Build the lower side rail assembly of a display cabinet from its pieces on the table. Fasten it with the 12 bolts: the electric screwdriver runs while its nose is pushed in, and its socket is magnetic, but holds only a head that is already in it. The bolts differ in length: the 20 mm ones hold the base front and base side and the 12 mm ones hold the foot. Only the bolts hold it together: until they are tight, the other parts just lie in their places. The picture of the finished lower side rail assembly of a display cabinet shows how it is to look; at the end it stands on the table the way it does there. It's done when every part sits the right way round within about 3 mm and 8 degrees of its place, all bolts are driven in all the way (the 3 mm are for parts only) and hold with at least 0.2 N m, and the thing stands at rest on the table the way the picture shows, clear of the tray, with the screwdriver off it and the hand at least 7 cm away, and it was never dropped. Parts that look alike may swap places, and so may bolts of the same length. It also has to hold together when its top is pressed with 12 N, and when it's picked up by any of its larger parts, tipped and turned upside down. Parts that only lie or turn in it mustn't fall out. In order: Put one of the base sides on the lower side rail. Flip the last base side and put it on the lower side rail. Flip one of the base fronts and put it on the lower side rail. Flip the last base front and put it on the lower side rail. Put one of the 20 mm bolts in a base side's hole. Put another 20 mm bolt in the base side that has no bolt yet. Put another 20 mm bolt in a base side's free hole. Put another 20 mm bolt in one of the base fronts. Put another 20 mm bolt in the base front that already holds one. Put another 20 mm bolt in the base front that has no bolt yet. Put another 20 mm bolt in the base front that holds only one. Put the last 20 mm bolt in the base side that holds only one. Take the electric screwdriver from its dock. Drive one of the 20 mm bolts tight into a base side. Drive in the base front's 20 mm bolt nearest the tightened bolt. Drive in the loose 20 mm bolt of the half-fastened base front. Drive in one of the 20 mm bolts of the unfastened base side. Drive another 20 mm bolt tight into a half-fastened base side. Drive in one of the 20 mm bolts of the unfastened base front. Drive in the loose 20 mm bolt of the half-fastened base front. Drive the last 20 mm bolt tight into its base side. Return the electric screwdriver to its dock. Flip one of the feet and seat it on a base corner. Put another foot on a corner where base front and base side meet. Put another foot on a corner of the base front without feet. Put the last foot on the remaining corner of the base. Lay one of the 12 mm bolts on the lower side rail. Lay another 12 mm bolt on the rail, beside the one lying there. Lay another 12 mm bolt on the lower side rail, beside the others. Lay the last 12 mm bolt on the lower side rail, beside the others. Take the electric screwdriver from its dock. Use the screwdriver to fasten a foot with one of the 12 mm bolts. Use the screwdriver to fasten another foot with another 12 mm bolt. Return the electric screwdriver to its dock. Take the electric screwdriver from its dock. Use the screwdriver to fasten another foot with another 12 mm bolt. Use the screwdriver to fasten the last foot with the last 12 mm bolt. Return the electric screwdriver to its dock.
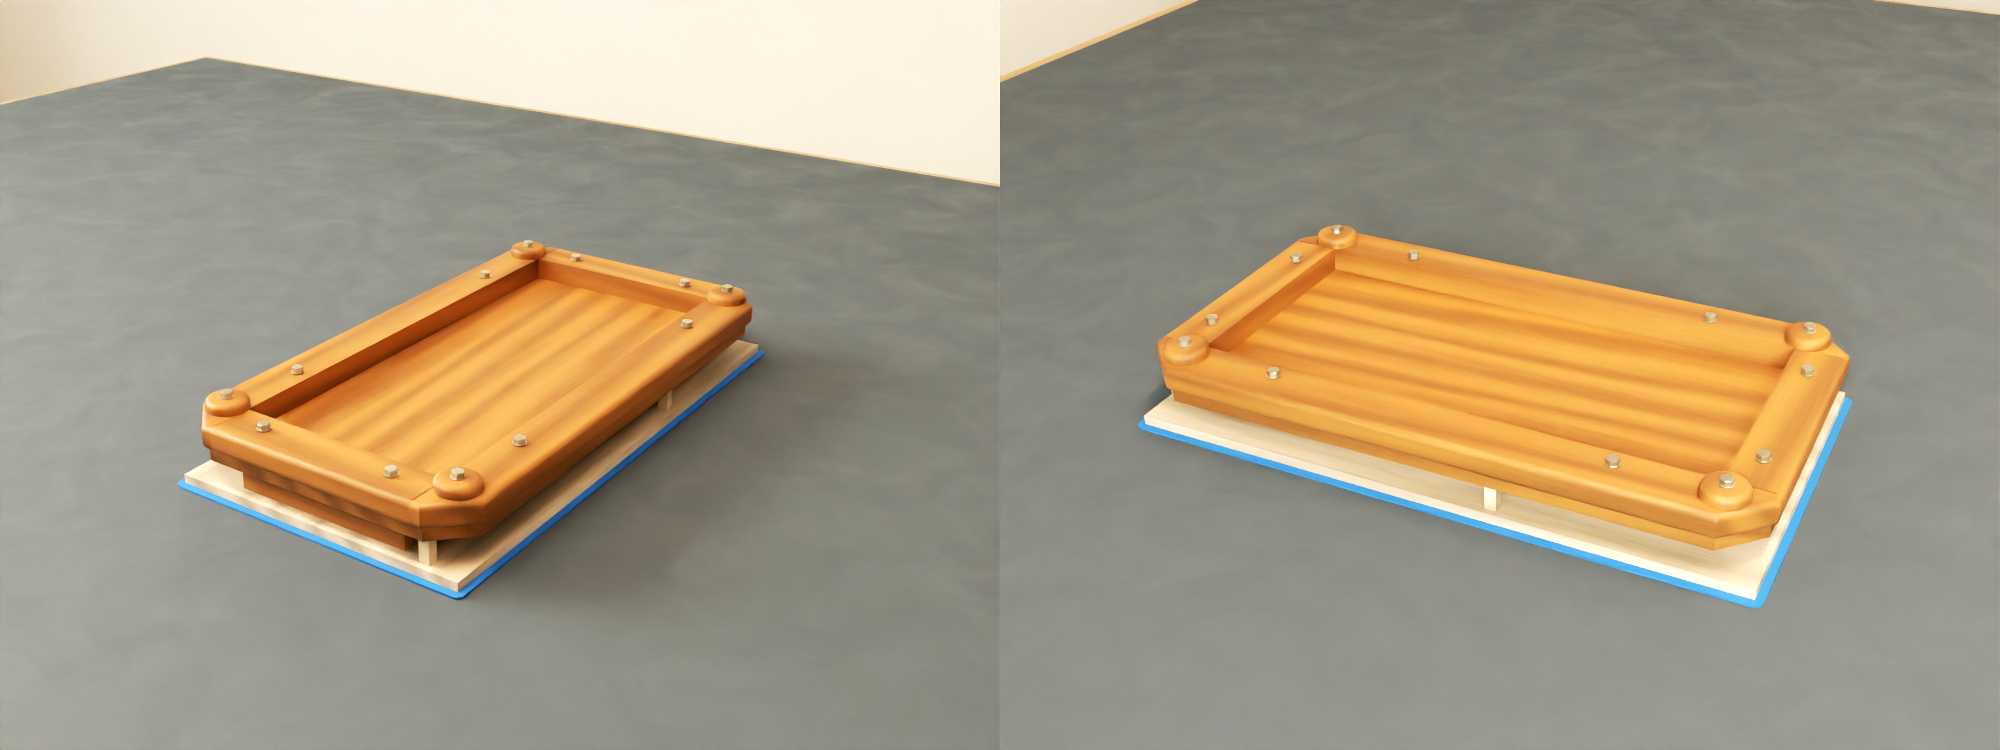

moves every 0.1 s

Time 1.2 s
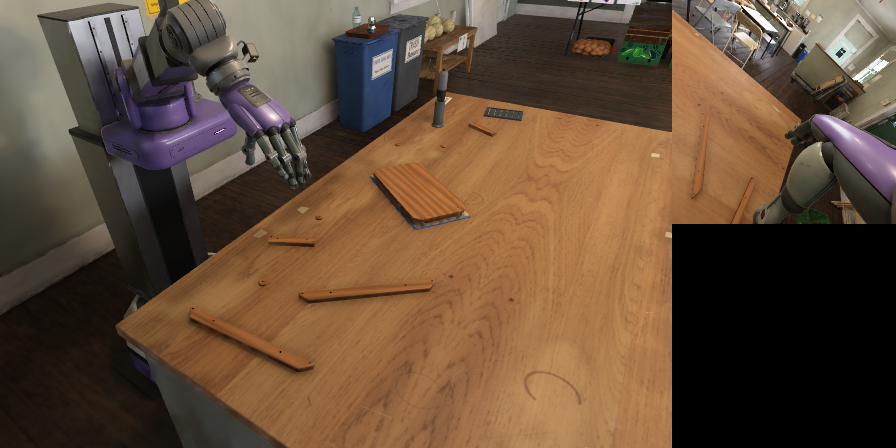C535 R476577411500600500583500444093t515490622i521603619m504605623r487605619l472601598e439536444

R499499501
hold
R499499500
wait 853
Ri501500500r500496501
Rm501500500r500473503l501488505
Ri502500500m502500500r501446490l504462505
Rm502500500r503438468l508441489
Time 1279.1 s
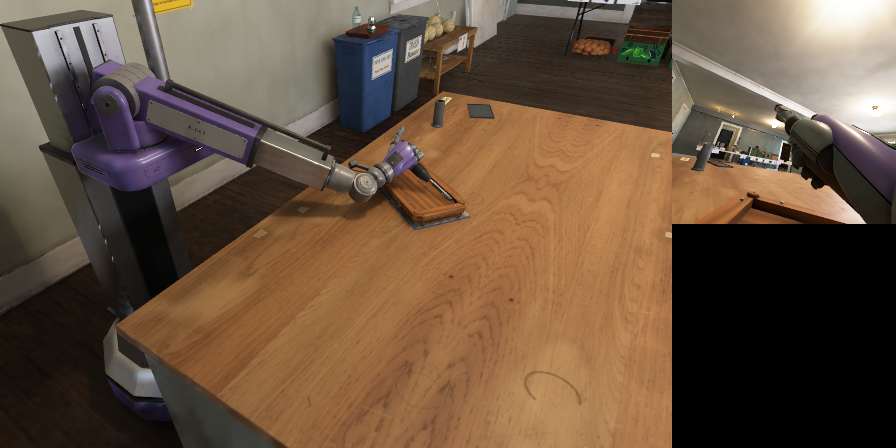C535 R555645558551539576554416506000t566595579i522533568m505533572r489531573l472542576e494640518

R510498496499505500500
R508498497499504500500
R507498498499504500500
R506498499500504499500
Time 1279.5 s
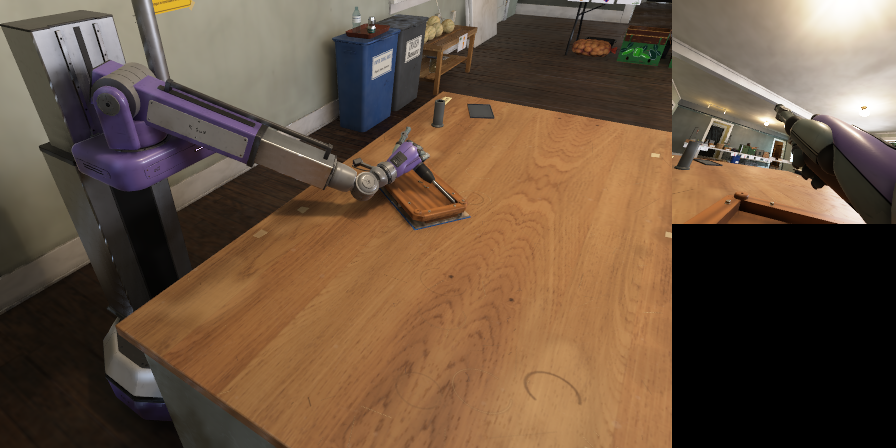C535 R560645556556540573555417503000t566595579i522533568m505533572r489531573l472542576e495640519

R506498499500503499500
R504498499499502500500
R501498499499501500500
hold
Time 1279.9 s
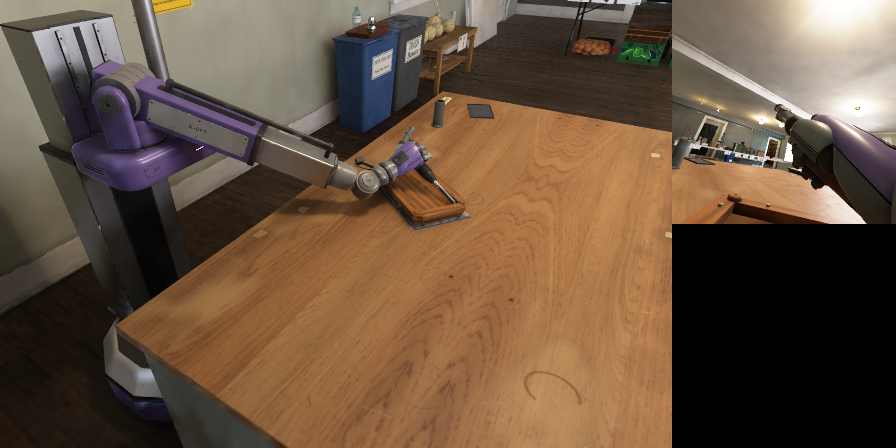C535 R562645556559540570555416501000t566595579i522533568m505533572r489530573l472542576e496640520

hold
hold
hold
hold
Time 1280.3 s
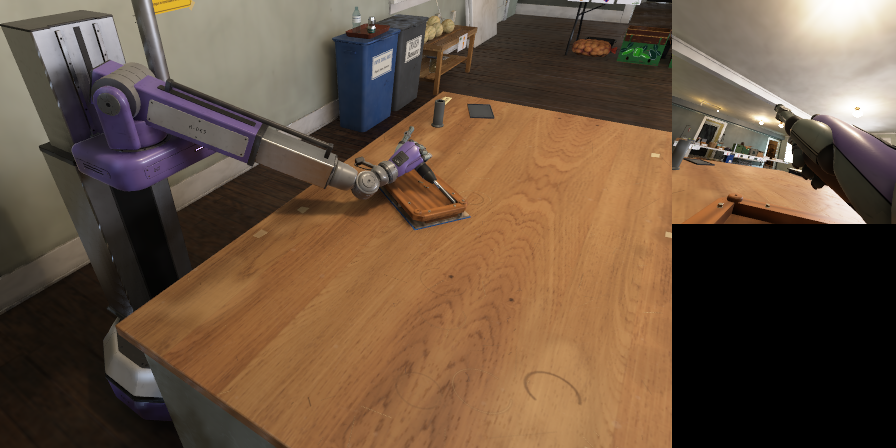C535 R561645556559539570555416500000t566595579i522533568m505533572r489530573l472542576e496640520

hold
R499500499497498502500
R497502499493494507500
R495504499489492511500
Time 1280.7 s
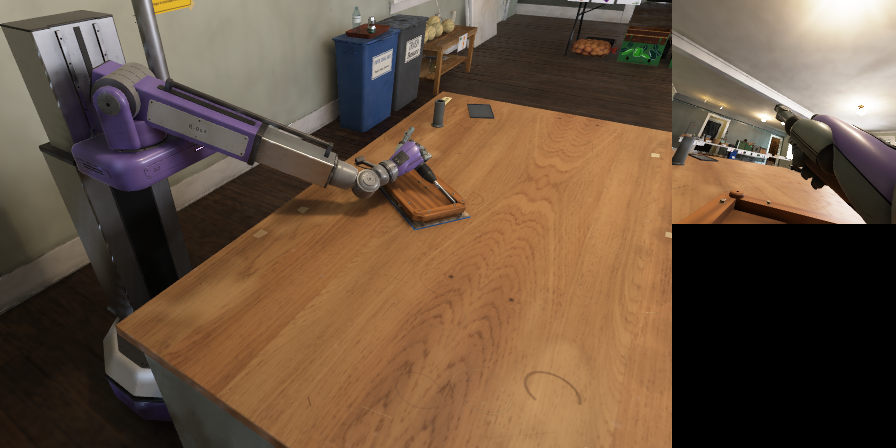C535 R561645556556544570558419505000t566595579i522533568m505533572r489530572l472542576e496638519

R494505499488491513500
R494505498487490514500
R494504498487490514500
R493504497487490513500
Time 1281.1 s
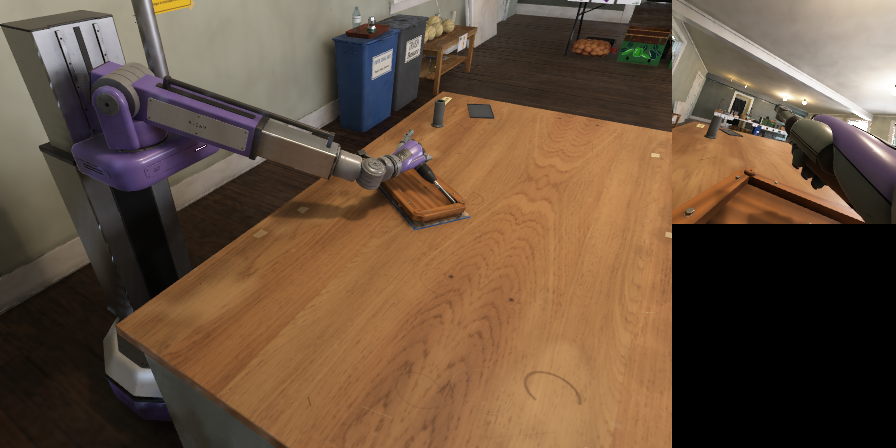C535 R558649556537564567570433525000t566595579i522533568m505533572r489530573l472542576e499629515

R493503496487490513500
R493503496487490514500
R493503496487490514500
R493502496487490514500
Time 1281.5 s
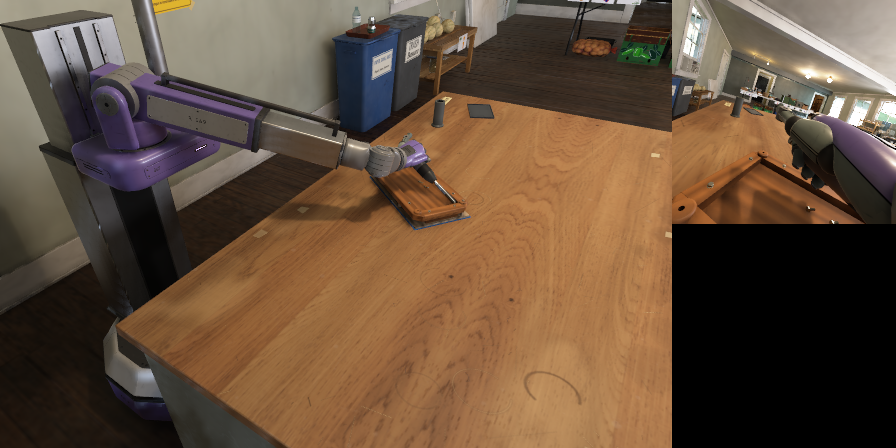C535 R555651555516579559576452544000t566595579i522533568m505533572r489530573l472542576e504620514

R493502495487490513500
R493501495487490513500
R493500495487490514500
R493499495488491514500
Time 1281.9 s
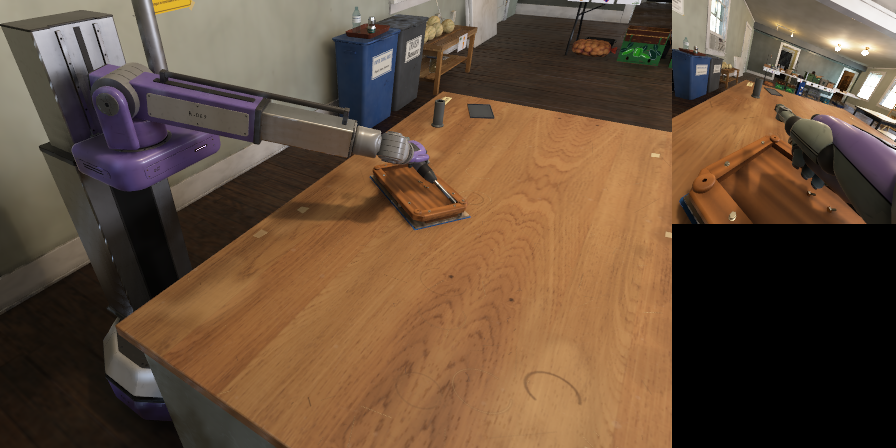C535 R551653553493589545576475560000t566595579i522533568m505533572r489530573l472542576e511612514

R493500494488491513500
R493499494487490513500
R493499494487490514500
R493498494487490514500
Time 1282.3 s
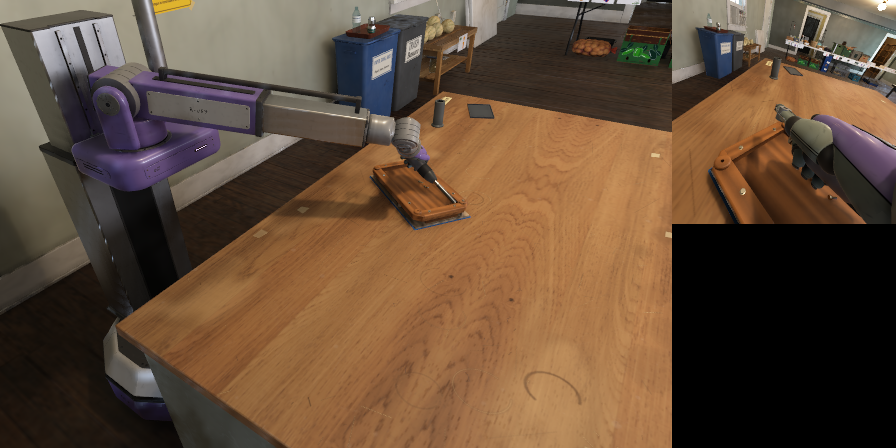C535 R548654550472592528571500571000t566595579i522533568m505533572r489530573l472542576e520606516

R493497494488490513500
R495497495490491511500
R497497497494495507500
hold
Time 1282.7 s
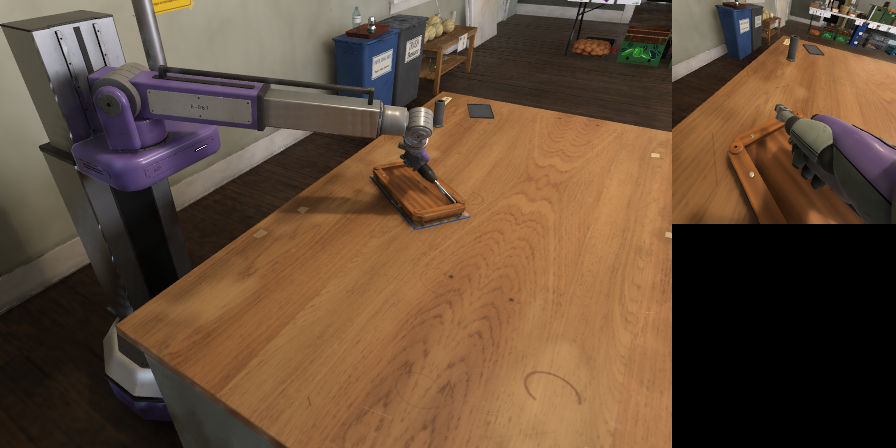C535 R546654548457589513562519576000t566595579i522533568m505533572r489530573l472542576e528602519

hold
hold
hold
hold
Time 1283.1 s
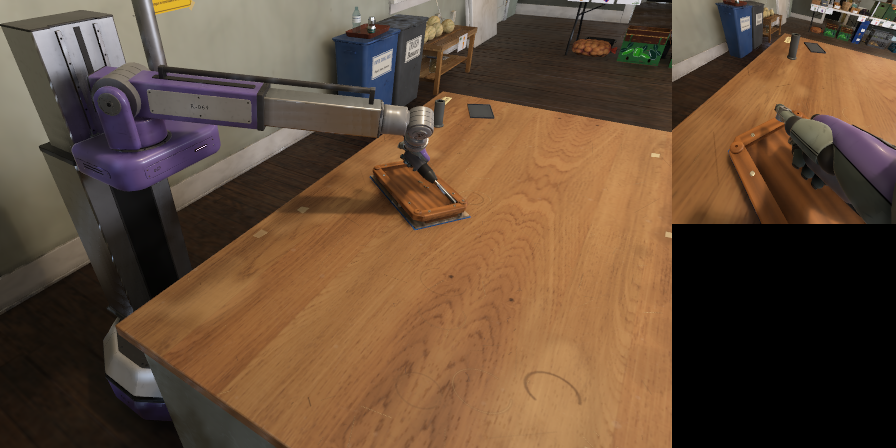C535 R546654548456589512561520576000t566595579i522533568m505533572r489530573l472542576e528602520

hold
R500498499
R500497499
R499496498
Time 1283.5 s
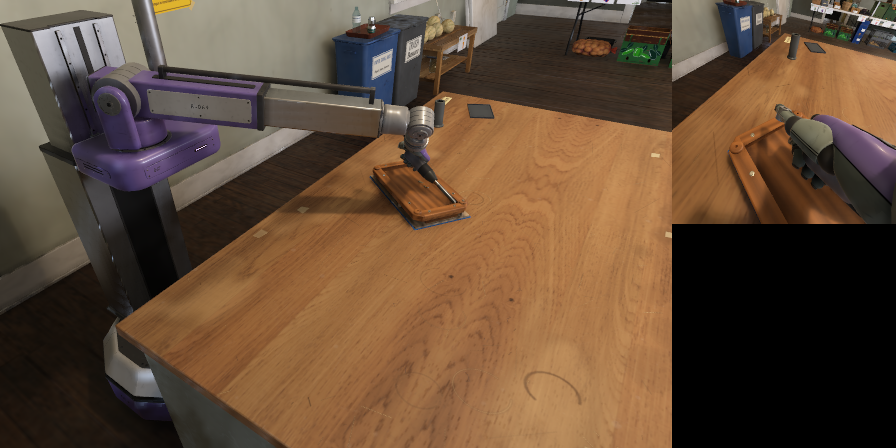C535 R546653547456589512561520576000t566595579i522533568m505533572r489530573l472542576e528602520

R499496498
R500496498i500500495
R500496498
R500496498
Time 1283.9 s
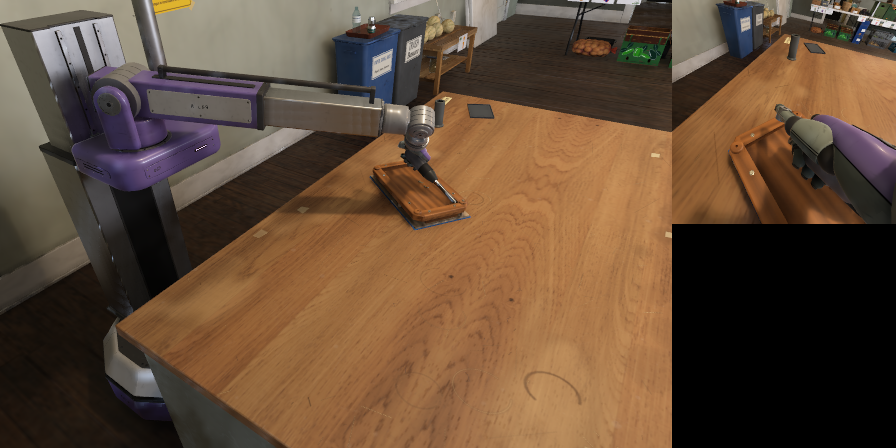C535 R546653547456589512561520576000t566595579i522533567m505533572r489530573l472542576e528601519

R499496498
hold
hold
hold
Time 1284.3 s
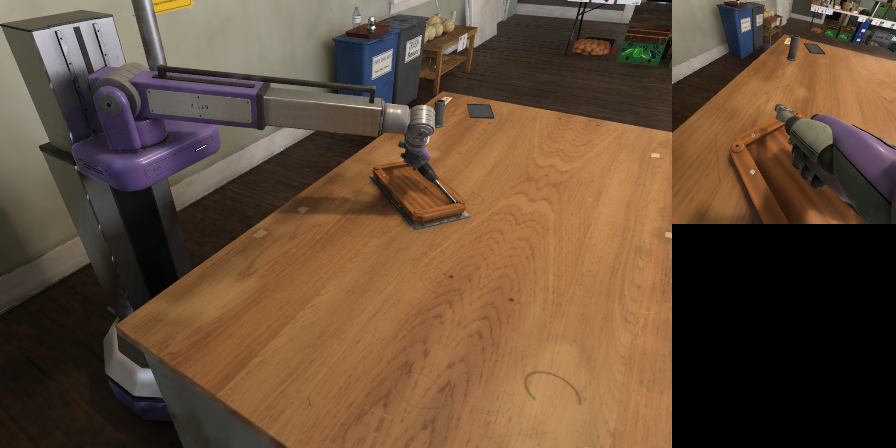C535 R546652547456589512561520577000t566595579i522533567m505532572r489531573l472543576e528601519

hold
hold
hold
hold
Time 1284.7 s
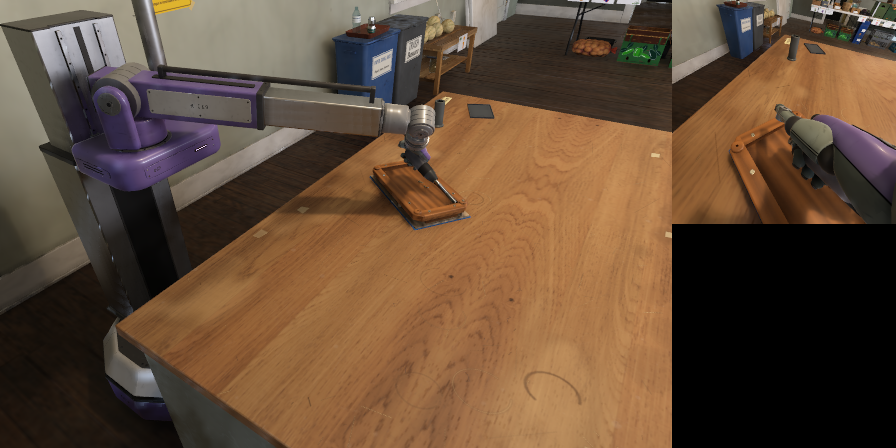C535 R546652547456589512561520577000t566595579i522533567m505532572r489531573l472543576e528601519

hold
R499497501
R497496503
R495494504
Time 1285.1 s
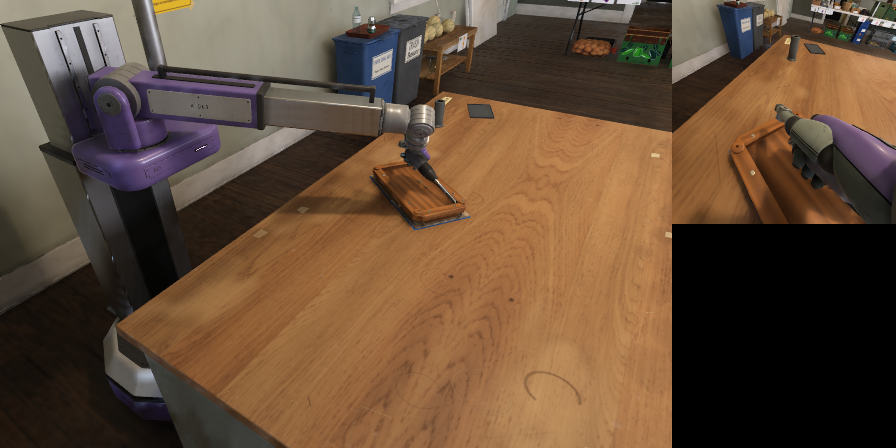C535 R545652547455589512561520577000t566595579i522533567m505532572r489531573l472543576e528601519

R492493504
R490490504
R488487504
R491489503
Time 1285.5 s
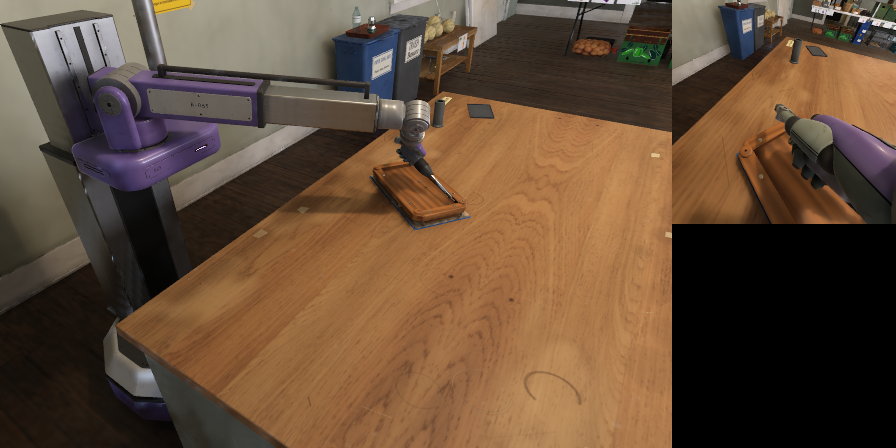C535 R542649549456589512561520577000t566595579i522533567m505532572r489531573l472543576e525598521

R495493501
hold
hold
R499498500
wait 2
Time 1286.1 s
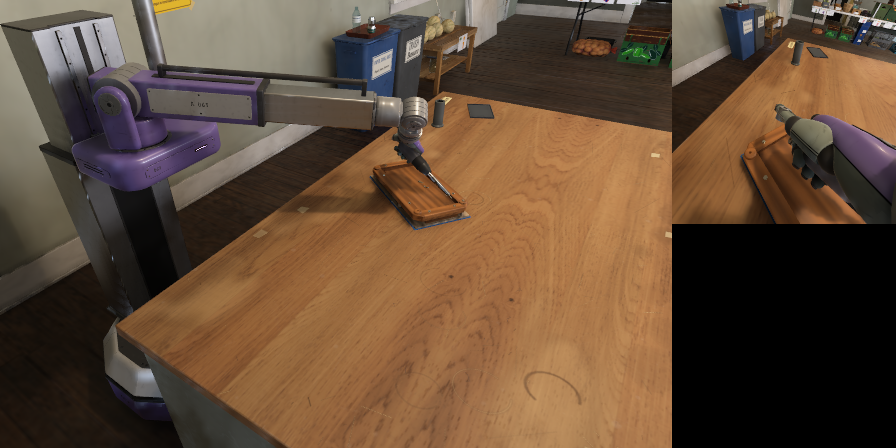C535 R541648549455589512561520577000t566595579i522533567m505532572r489531573l472543576e524597521

hold
hold
hold
R499498500500500498500
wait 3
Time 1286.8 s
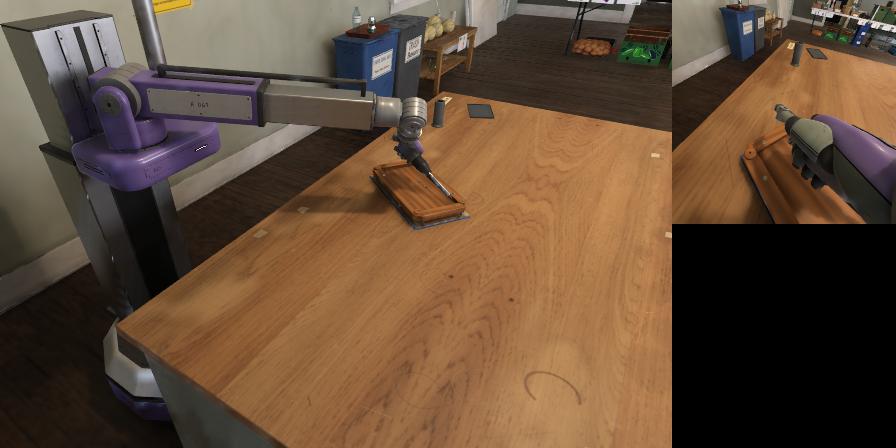C535 R541648549456589513561519577000t566595579i522533567m505532572r489531573l472543576e523597521

hold
hold
hold
hold
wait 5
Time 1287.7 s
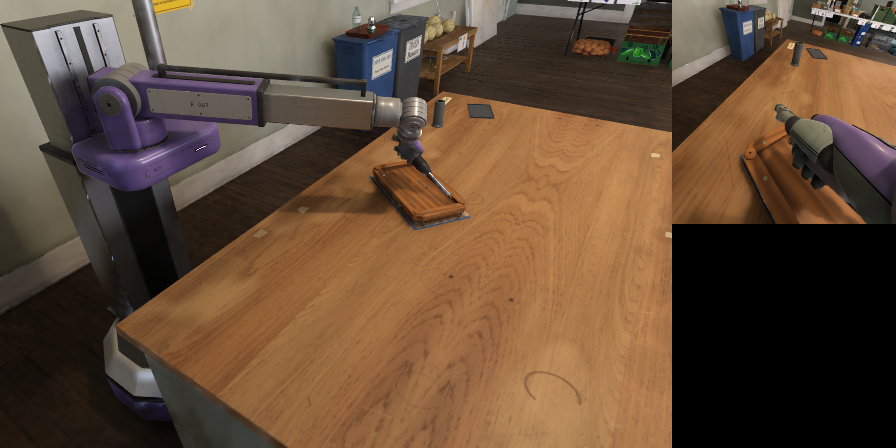C535 R541648549456589513561519577000t566595579i522533567m505532572r489531573l472543576e523597521

hold
hold
hold
hold
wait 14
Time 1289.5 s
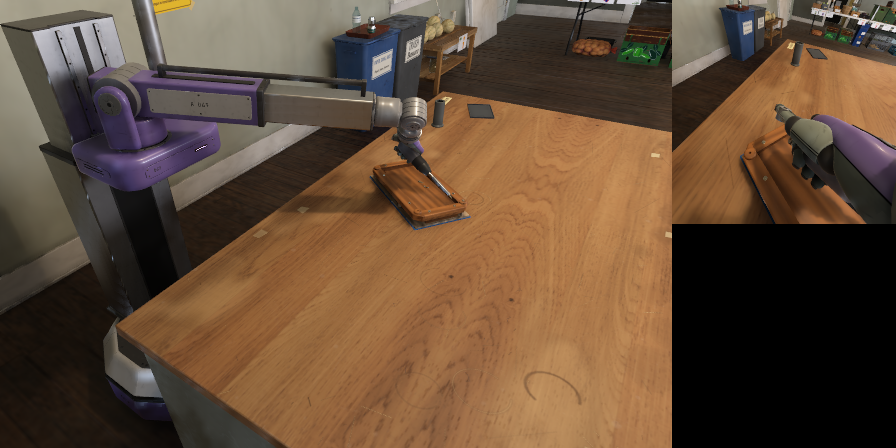C535 R541648549456589513561519577000t566595579i522533567m505532572r489531573l472543576e523597521

hold
hold
hold
hold
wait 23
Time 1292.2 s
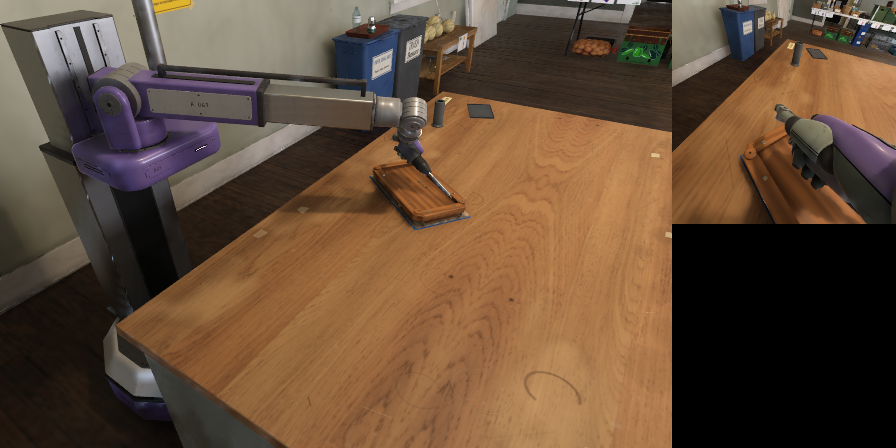C535 R541648549456589513561519577000t566595579i522533567m505532572r489531573l472543576e523597521

hold
hold
hold
hold
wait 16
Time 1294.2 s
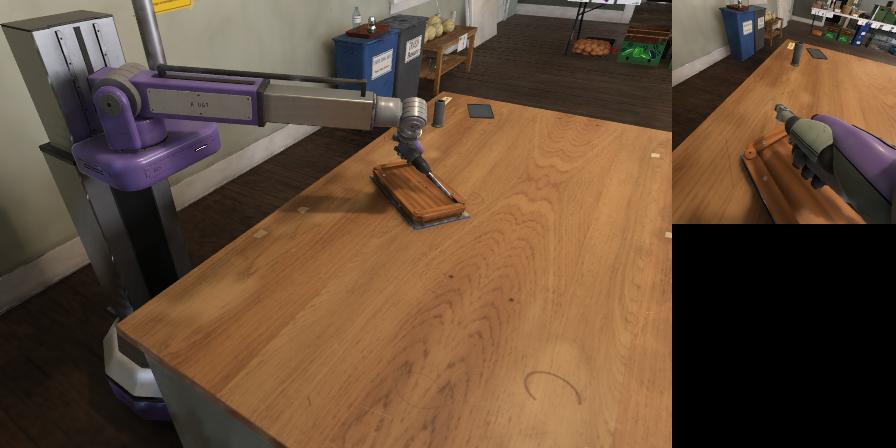C535 R541648549456589513561519577000t566595579i522533567m505532572r489531573l472543576e523597521

hold
hold
hold
hold
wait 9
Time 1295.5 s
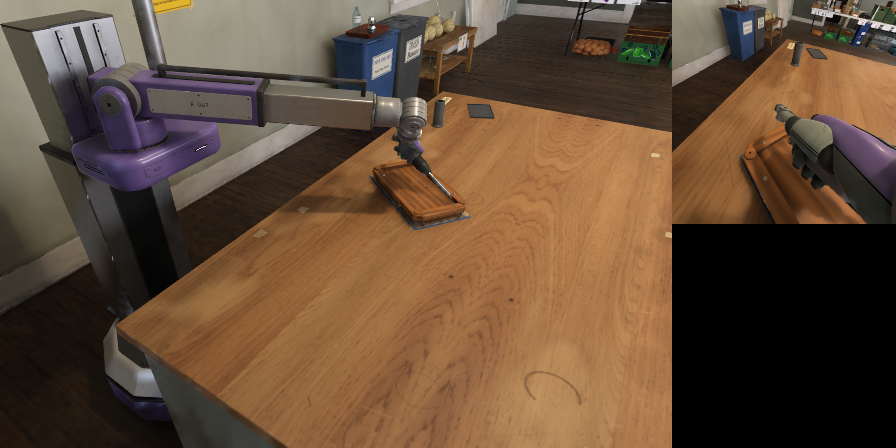C535 R541648549456589513561519577000t566595579i522533567m505532572r489531573l472543576e523597521

hold
hold
hold
hold
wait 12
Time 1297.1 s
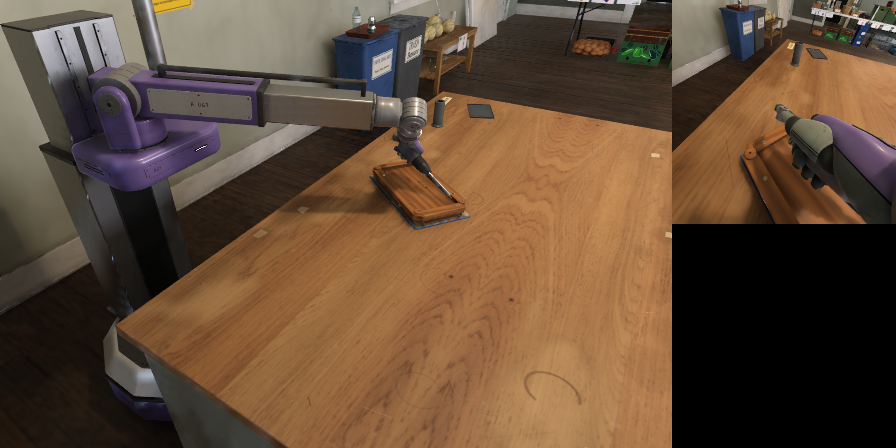C535 R541648549456589513561519577000t566595579i522533567m505532572r489531573l472543576e523597521

hold
hold
hold
hold
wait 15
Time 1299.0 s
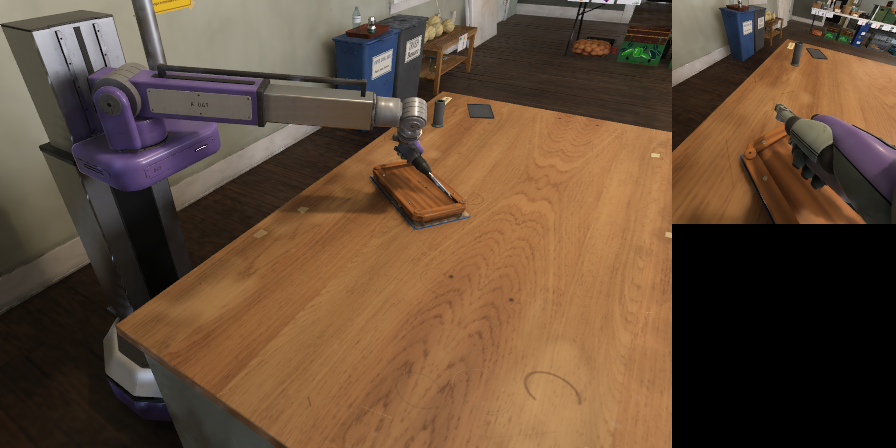C535 R541648549456589513561519577000t566595579i522533567m505532572r489531573l472543576e523597521

hold
hold
hold
hold
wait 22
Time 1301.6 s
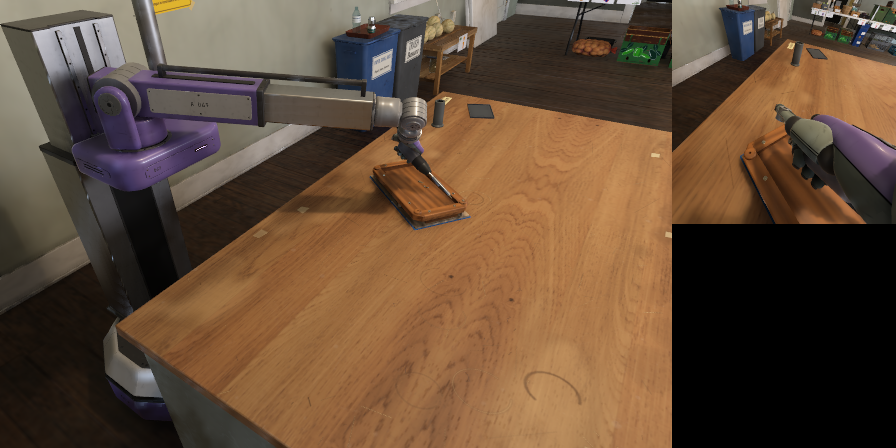C535 R541648549456589513561519577000t566595579i522533567m505532572r489531573l472543576e523597521

hold
hold
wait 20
R499497499
R500489499502502499500
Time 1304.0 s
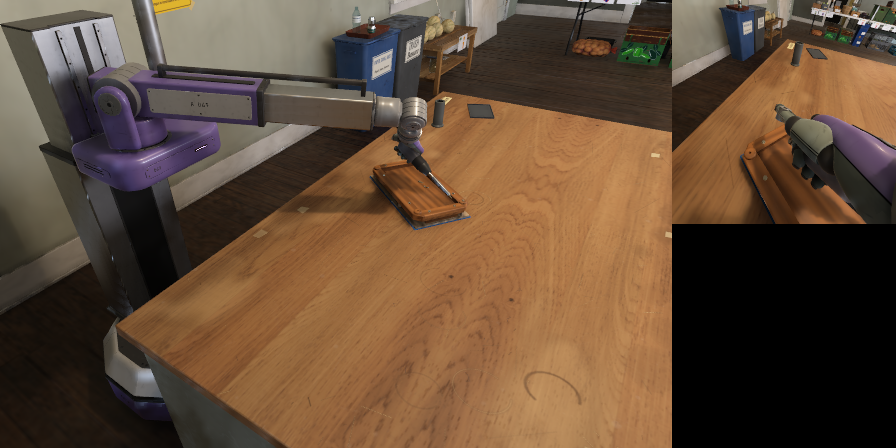C535 R541648549456589513561519577000t566595579i522533567m505532572r489531573l472543576e523597521

R501477499506506500500
R503466497512512501500
R506460494518517502500
R508459489522520503500
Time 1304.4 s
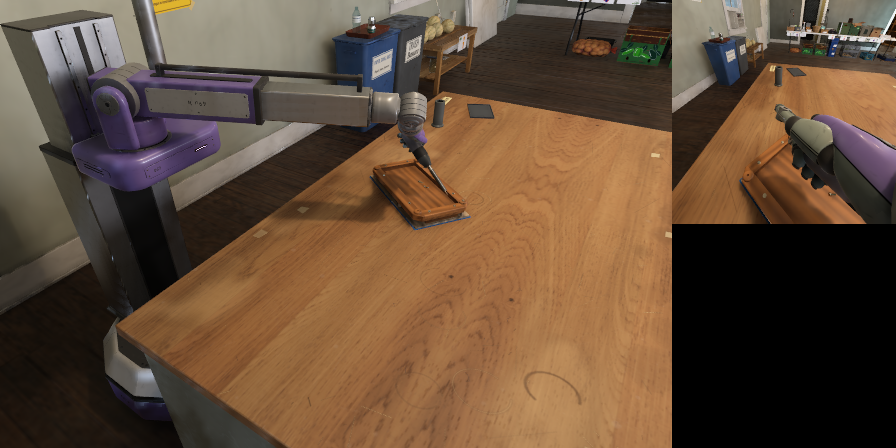C535 R543634549459583538574506567000t566595579i522533567m505532572r489531573l472543576e521592513

R509461484524520505500
R510463478525520506500
R510465472525519506500
R509467466525518506500
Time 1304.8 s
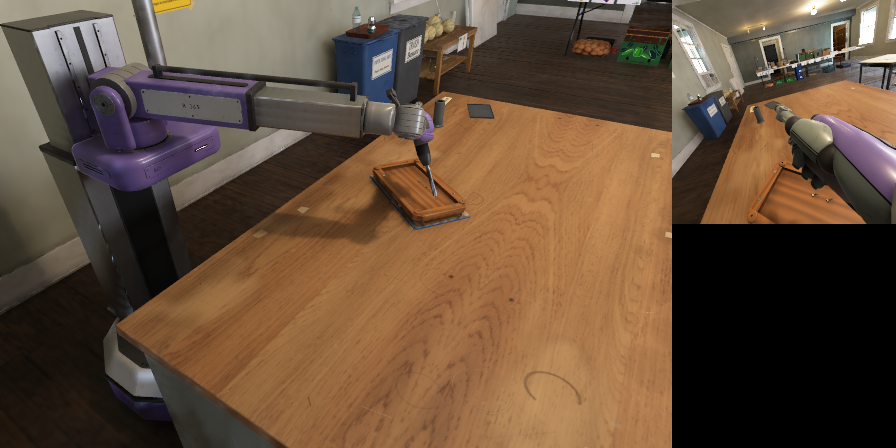C535 R548618540468559574590494544000t566595579i522533567m505532572r489531573l472543576e517592497

R508469461526517507500
R507472458526516507500
R505474455525515507500
R502479457522513506500
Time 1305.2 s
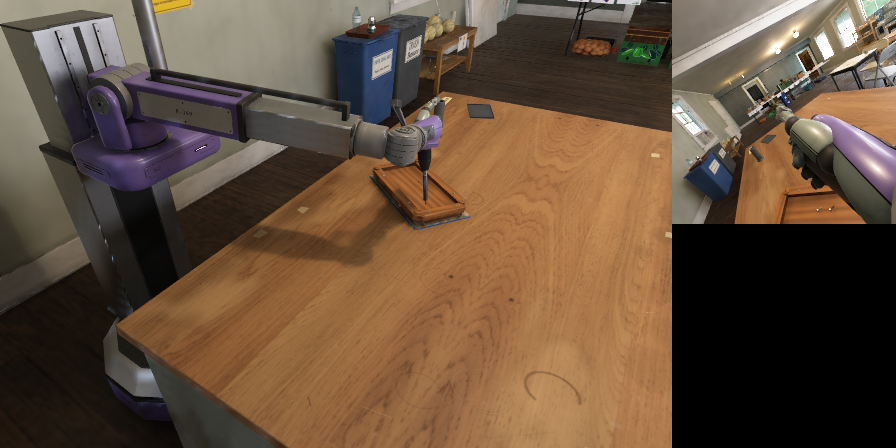C535 R552607526481529594597492523000t566595579i522532567m505532572r489530573l472543576e511597480

R500483462519511505500
R499493473513507504500
R498503486507504502500
R499506495
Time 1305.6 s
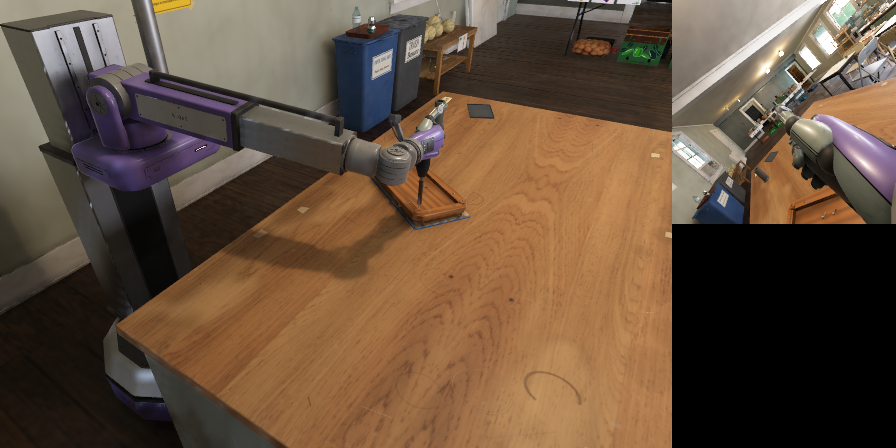C535 R552605514491508599599494510000t566595579i522532567m505532572r489531572l472543576e507602471

hold
R499499500
R498499500
hold
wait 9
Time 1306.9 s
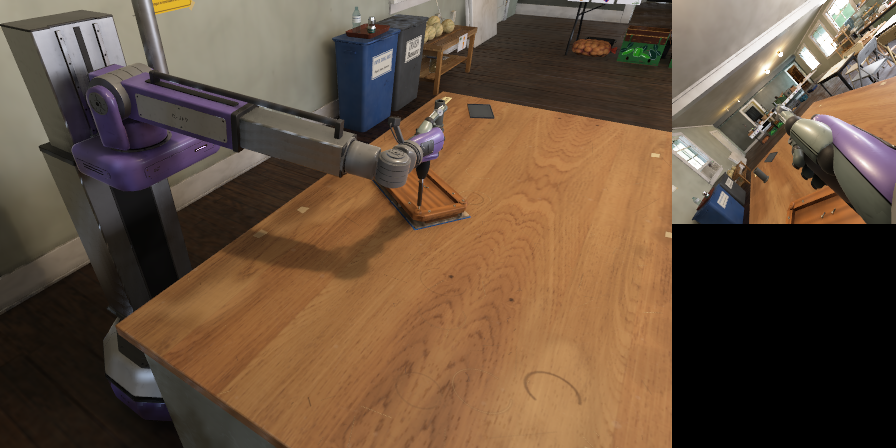C535 R553605514491508599599494510000t566595579i522532567m505532572r489531572l472543576e507603471

R499498500500500501500
hold
R498498500499500500500
R498498499
hold
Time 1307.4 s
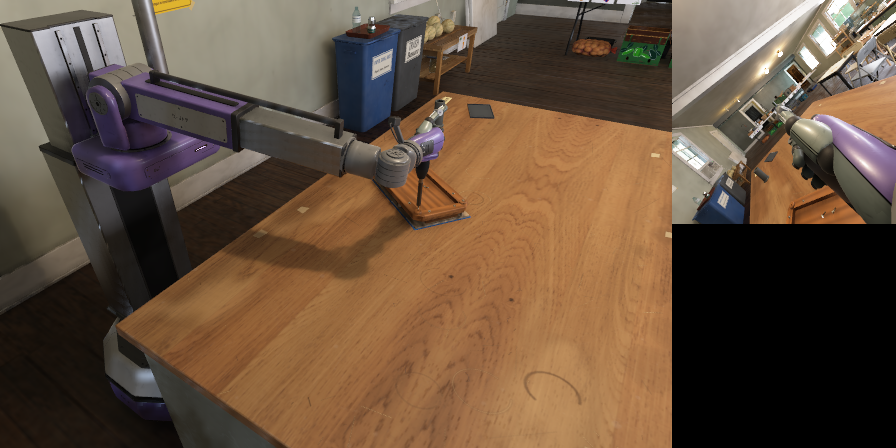C535 R552605514491508599599495510000t566595579i522532567m505532572r489531572l472543576e507603471

hold
hold
hold
hold
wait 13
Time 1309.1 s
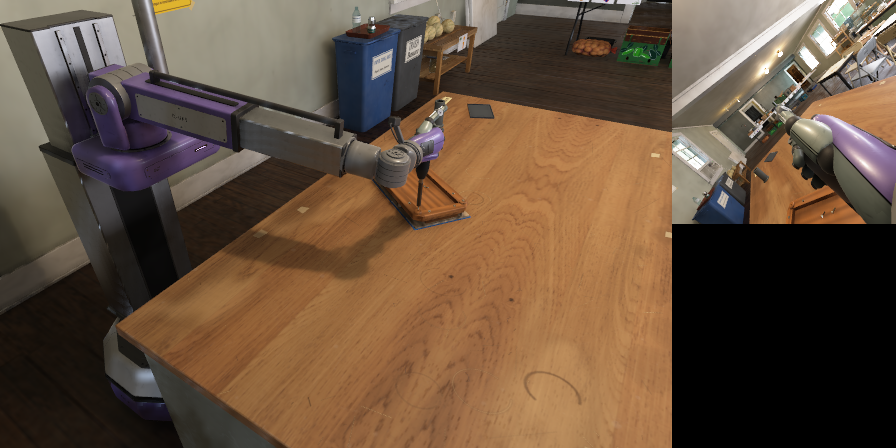C535 R553605514491508599599495510000t566595579i522532567m505532572r489531572l472543576e507603471

hold
hold
hold
hold
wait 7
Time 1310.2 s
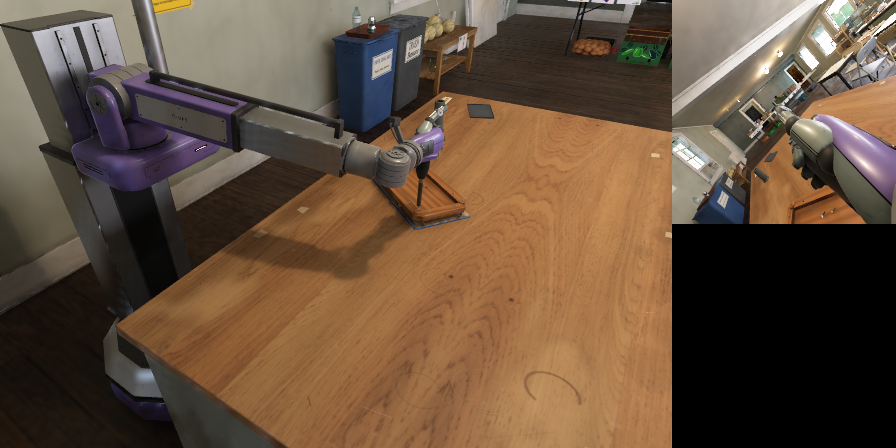C535 R553605514491508599599495510000t566595579i522532567m505532572r489531572l472543576e507603471

hold
hold
hold
hold
hold
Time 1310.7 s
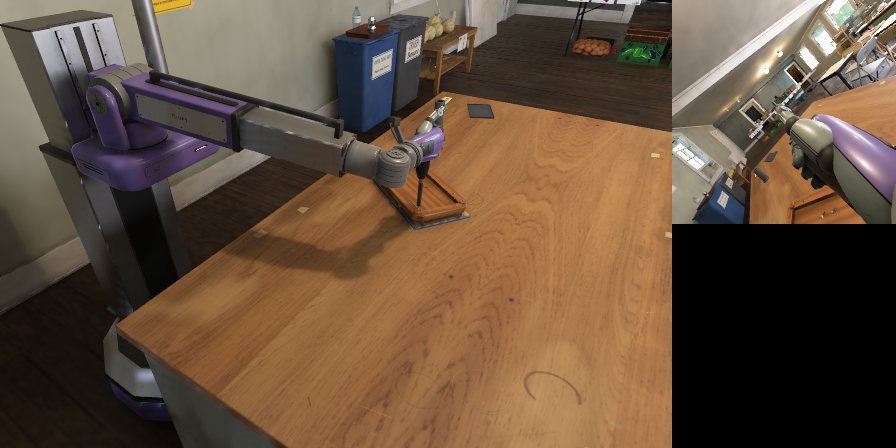C535 R553605514491508599599495510000t566595579i522532567m505532572r489531572l472543576e507603471

hold
hold
hold
hold
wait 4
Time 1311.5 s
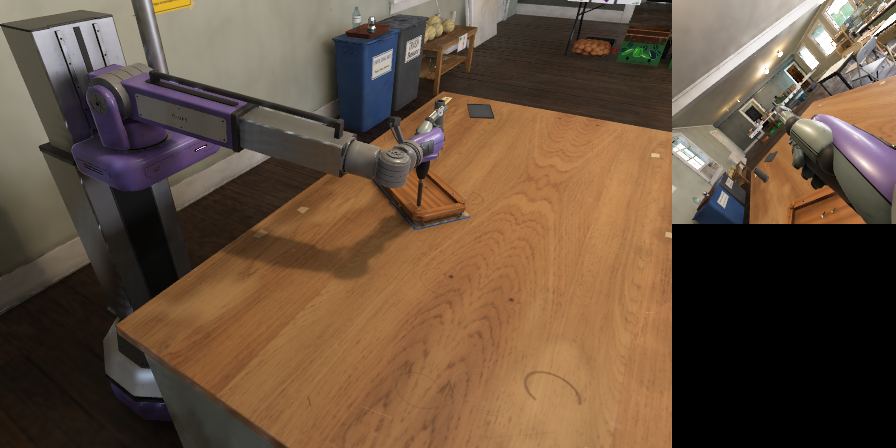C535 R553605514491508599599495510000t566595579i522532567m505532572r489531572l472543576e507603471

hold
hold
hold
hold
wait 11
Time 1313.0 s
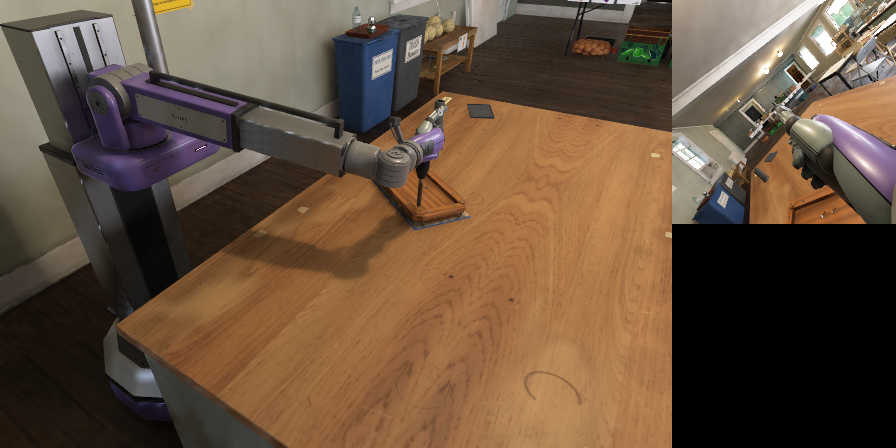C535 R553605514491508599599495510000t566595579i522532567m505532572r489531572l472543576e507603471

hold
hold
hold
hold
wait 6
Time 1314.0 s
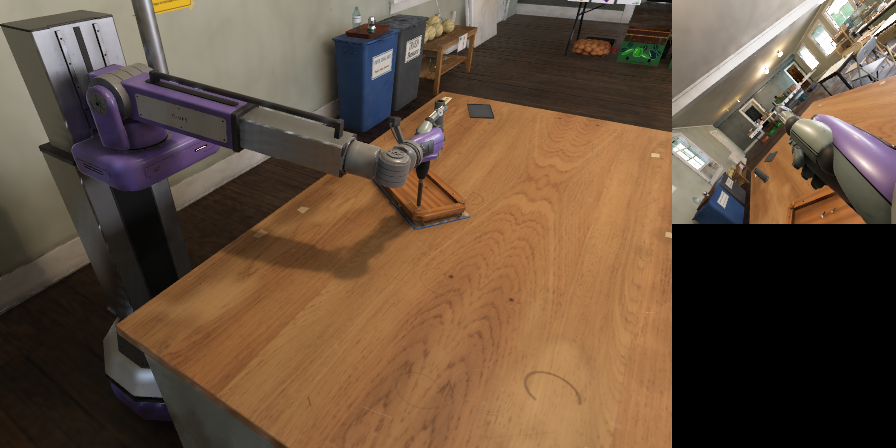C535 R553605514491508599599495510000t566595579i522532567m505532572r489531572l472543576e507603471

hold
hold
hold
hold
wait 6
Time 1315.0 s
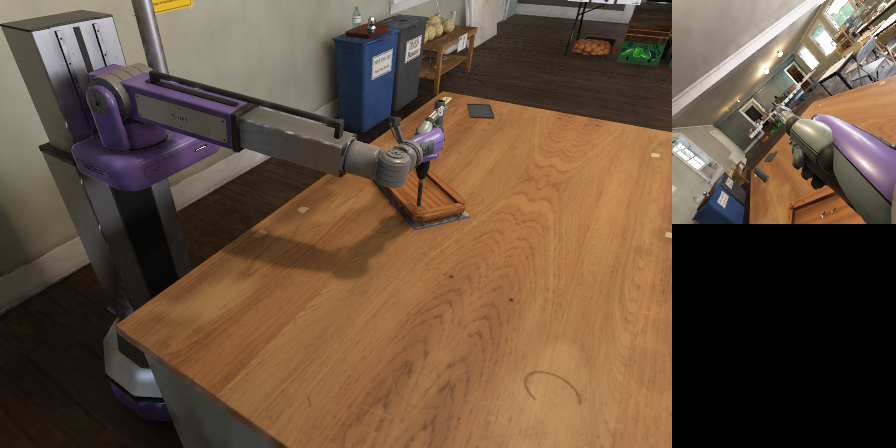C535 R553605514491508599599495510000t566595579i522532567m505532572r489531572l472543576e507603471

hold
hold
hold
hold
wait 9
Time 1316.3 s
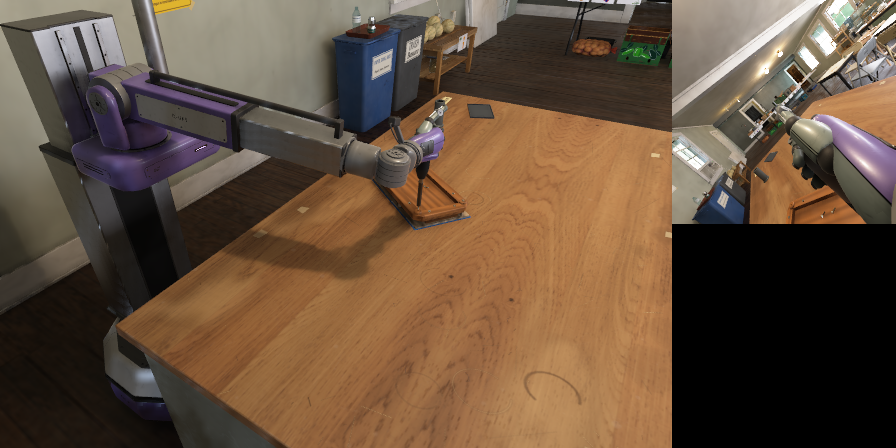C535 R553605514491508599599495510000t566595579i522532567m505532572r489531572l472543576e507603471

hold
hold
hold
hold
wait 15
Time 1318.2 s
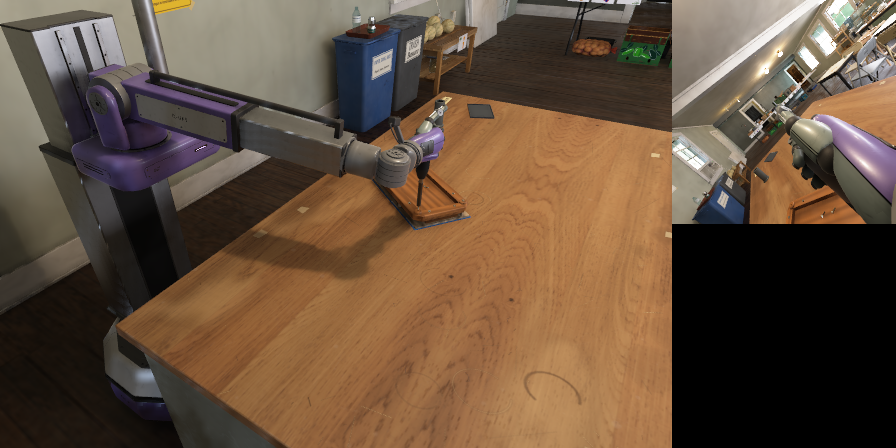C535 R553605514491508599599495510000t566595579i522532567m505532572r489531572l472543576e507603471

hold
hold
hold
hold
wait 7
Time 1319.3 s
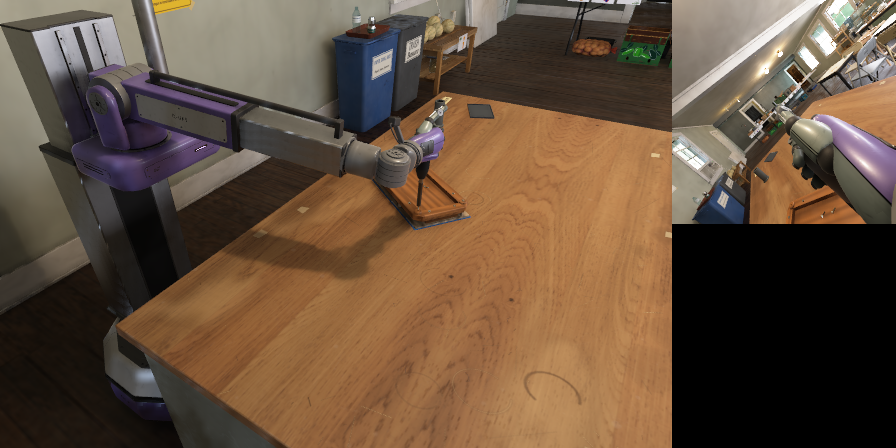C535 R553605514491508599599495510000t566595579i522532567m505532572r489531572l472543576e507603471

hold
R498499501
R498500503
R499501502
hold
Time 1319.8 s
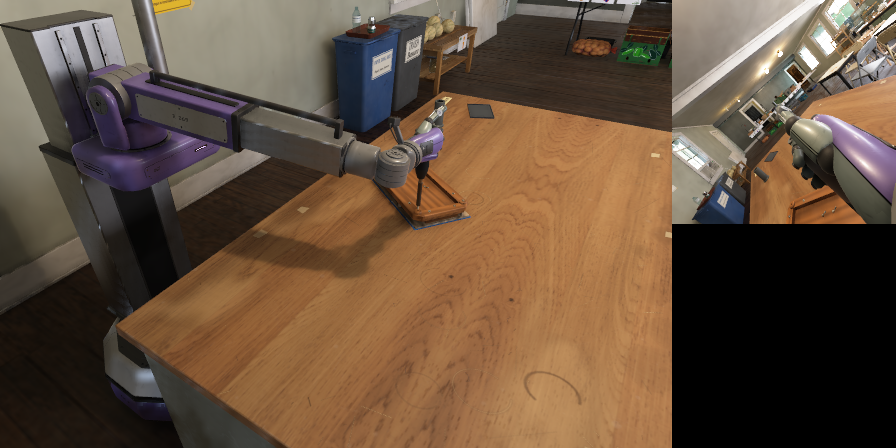C535 R552606515491508599599495510000t566595579i522532567m505532572r489531572l472543576e507604472

R499500499
R498500500
hold
R498499500
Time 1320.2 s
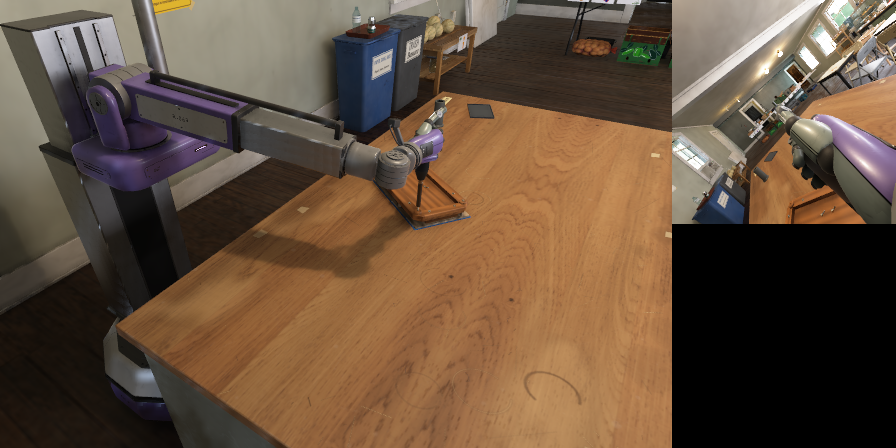C535 R552607515491508599599495510000t566595579i522532567m505532572r489531572l472543576e507604472

hold
R499500499
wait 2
R498498500
hold
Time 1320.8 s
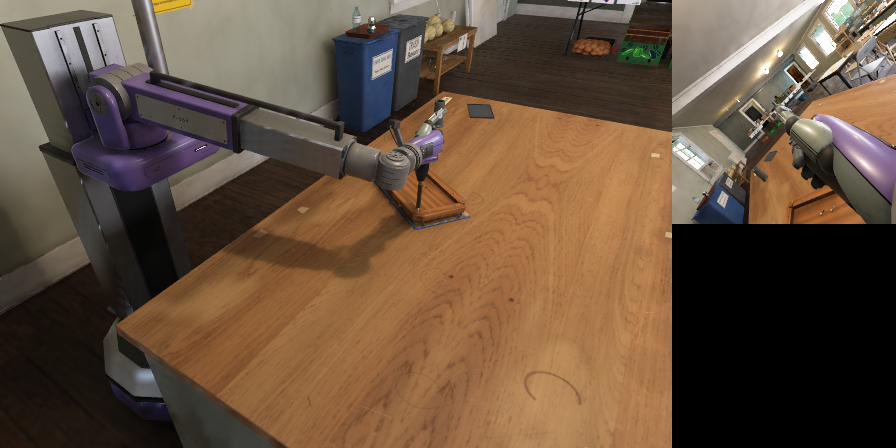C535 R552607514491508599599495510000t566595579i522532567m505532572r489531572l472543576e507605472

hold
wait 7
R498499498500500500500
R498499496501499499500
R498499497501499499500
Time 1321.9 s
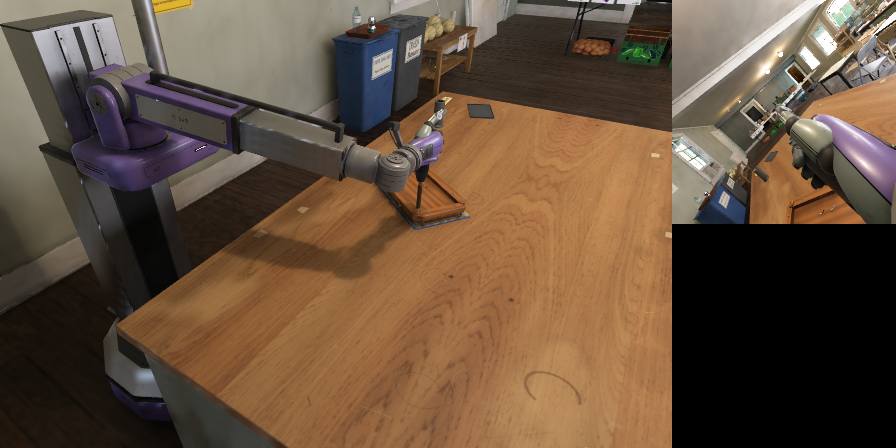C535 R552607513490506599599494510000t566595579i522532567m505532572r489531572l472543576e507606471

hold
hold
hold
hold
